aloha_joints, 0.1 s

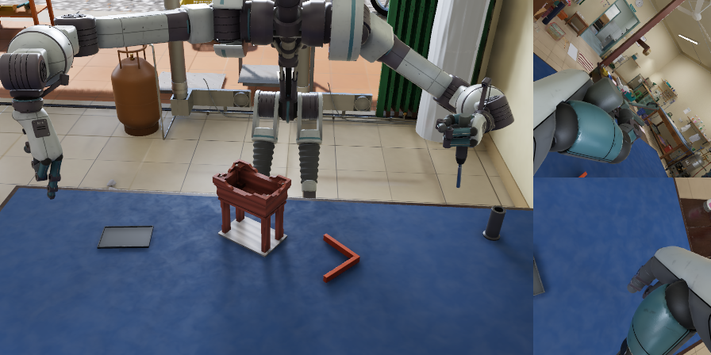R joints 124 60 -87 72 88 -86 -34, 787 -568 1080, -22 -43 -87, 67 58 -46, 85, tips 21 -14 152, 21 130 153, 9 54 93. L joints 7 52 33 117 124 -47 28, 571 404 1103, 15 -98 -10, -99 -14 -2, 0, tips 47 -80 126, 30 -52 80, 7 -50 80. Torso joints 430. Base. Camera 1868 71 1803, -83 -7 -55, -8 100 0
[0.120, 0.912, 0.584, 2.037, 2.170, -0.816, 0.497, 0.00, 0.047, -0.080, 0.126, 0.030, -0.052, 0.080, 0.007, -0.050, 0.080, 2.169, 1.053, -1.526, 1.263, 1.535, -1.505, -0.600, 0.72, 0.021, -0.014, 0.152, 0.021, 0.130, 0.153, 0.009, 0.054, 0.093, 0.430, 0.000, 0.000, 0.000]

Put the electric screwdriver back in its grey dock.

[0.116, 0.884, 0.625, 1.991, 2.168, -0.819, 0.493, 0.00, 0.043, -0.088, 0.119, 0.032, -0.056, 0.069, 0.007, -0.052, 0.077, 2.169, 1.053, -1.526, 1.264, 1.535, -1.504, -0.600, 0.72, 0.021, -0.013, 0.152, 0.021, 0.130, 0.153, 0.009, 0.054, 0.093, 0.430, 0.000, 0.000, 0.000]
